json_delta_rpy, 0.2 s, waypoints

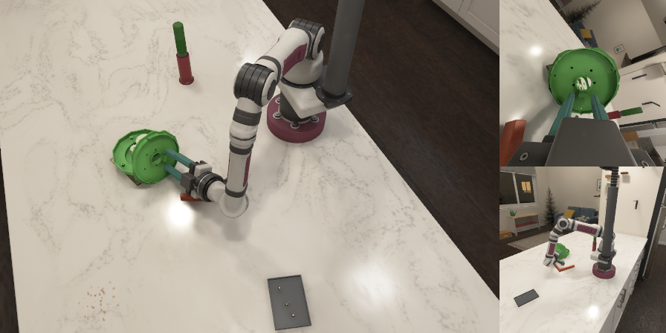R 388 47 65, 38 -90 -23, -38 -38 85, 32. Camera 464 763 943, -23 -56 -80, -92 39 -1

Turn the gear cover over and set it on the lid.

{"arm": {"position": {"x": 4.2, "y": -10.5, "z": -2.0}, "rotation": {"roll": 0.6, "pitch": 0.5, "yaw": -0.2}, "grip": 0.00}}
